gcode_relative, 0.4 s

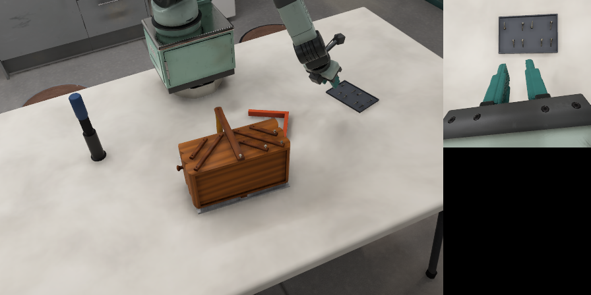R 346 340 108, -22 53 -82, 92 40 2, 28. Camera 1240 -337 920, -67 22 -70, 39 92 -8

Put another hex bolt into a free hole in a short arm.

G91 G1 X-46.4 Y72.9 Z-33.0 A12.1 B6.4 C-1.7 S28.0
